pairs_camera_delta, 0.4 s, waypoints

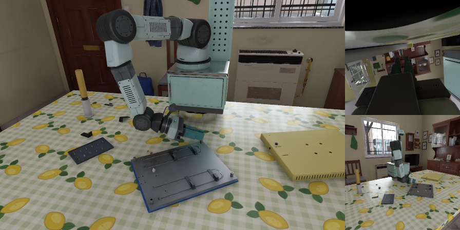R 106 76 863, 96 28 5, 9 -47 88, 13. Camera 1282, -4 -88 -46

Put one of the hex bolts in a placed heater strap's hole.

position x=+0 y=-17 z=-6 rotation rx=+11.2 ry=-4.8 rz=+4.7 grip=+4
